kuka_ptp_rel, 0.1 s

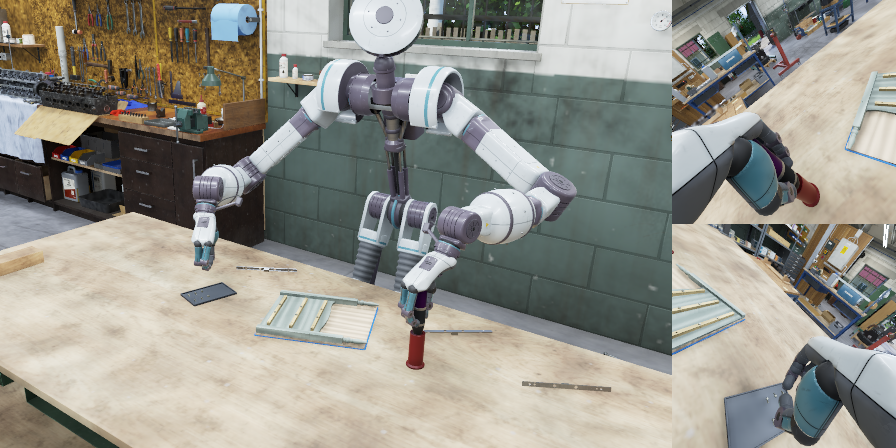R joints 41 40 -30 100 47 -65 0, 711 -231 854, 0 0 -100, 87 50 0, 0, tips 24 44 133, 27 73 136, 8 54 93. L joints 35 61 -22 98 60 -58 6, 681 477 901, -3 -1 -100, -98 21 3, 24, tips 21 -30 152, 33 -73 154, 10 -75 154. Torso joints 527. Base. Camera 1916 1053 1608, -78 -53 -33, -56 82 3

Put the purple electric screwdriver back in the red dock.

R: GRIP(0.3)
L: GRIP(8.1)
